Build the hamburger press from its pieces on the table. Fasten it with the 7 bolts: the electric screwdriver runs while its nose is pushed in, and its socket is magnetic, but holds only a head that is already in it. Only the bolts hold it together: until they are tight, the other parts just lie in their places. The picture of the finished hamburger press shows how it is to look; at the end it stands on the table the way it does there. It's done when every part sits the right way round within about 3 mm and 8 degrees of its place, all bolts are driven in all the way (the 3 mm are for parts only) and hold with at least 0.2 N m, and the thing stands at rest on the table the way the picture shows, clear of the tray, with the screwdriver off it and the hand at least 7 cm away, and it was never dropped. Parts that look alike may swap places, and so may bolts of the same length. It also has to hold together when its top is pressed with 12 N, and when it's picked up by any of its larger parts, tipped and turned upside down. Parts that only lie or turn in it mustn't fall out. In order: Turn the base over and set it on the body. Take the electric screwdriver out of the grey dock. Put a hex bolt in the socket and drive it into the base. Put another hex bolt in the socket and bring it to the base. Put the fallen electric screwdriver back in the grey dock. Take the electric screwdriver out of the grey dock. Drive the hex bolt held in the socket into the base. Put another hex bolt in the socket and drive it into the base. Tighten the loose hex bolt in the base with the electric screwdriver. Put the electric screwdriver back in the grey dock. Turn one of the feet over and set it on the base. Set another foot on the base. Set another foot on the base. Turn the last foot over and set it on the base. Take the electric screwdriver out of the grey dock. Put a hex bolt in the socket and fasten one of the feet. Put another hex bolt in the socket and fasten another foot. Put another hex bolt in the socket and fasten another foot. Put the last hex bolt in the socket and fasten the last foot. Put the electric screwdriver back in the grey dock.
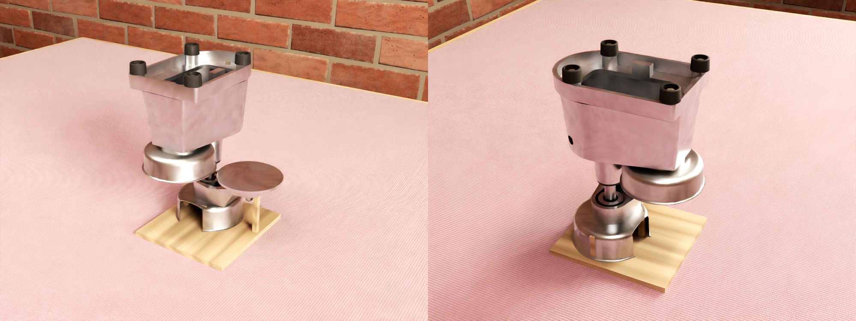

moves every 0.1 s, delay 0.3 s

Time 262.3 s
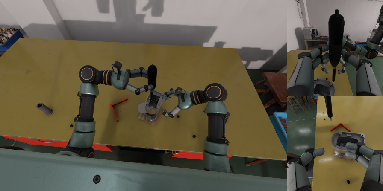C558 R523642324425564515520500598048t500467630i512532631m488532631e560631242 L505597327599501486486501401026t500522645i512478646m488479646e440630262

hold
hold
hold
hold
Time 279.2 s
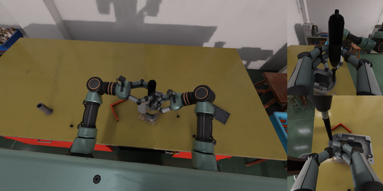C558 R516649326425564515520500598000t500500641i512502644m488502644e551631242 L505617327599504487487501401026t500521645i512478646m488478646e440631256

hold
hold
hold
hold
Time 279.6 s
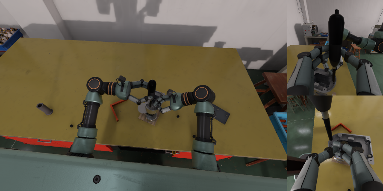C558 R516649326425564515520500598000t500500641i512502644m488502644e551631242 L505617327599504487487501401026t500521645i512478646m488478646e440631256

hold
hold
hold
hold
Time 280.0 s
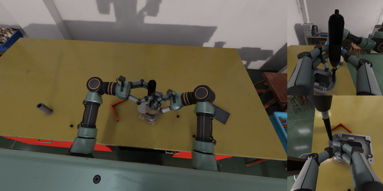C558 R516649326425564515520500598000t500500641i512502644m488502644e551631242 L505617327599504487487501401026t500521645i512478646m488478646e440631256

hold
hold
hold
hold
hold
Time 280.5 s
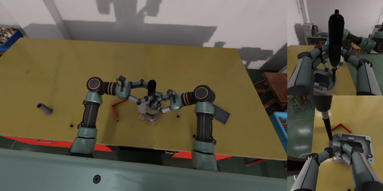C558 R516649326425564515520500598000t500500641i512502644m488502644e551631242 L505617327599504487487501401026t500521645i512478646m488478646e440631256

hold
hold
hold
hold
hold
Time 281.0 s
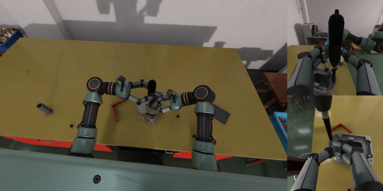C558 R516649327425564515520500598000t500500641i512502644m488502644e551631242 L505617327599504487487501401026t500521645i512478646m488478646e440631256

hold
hold
hold
hold
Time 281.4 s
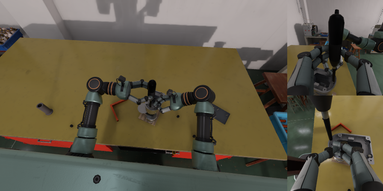C558 R516649327425564515520500598000t500500641i512502644m488502644e551631242 L505617327599504487487501401026t500521645i512478646m488478646e440631256

hold
hold
hold
hold
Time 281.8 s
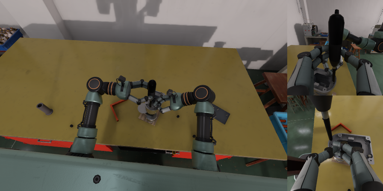C558 R516649327425564515520500598000t500500641i512502644m488502644e551631242 L505617327599504487487501401026t500521645i512478646m488478646e440631256

hold
hold
hold
hold
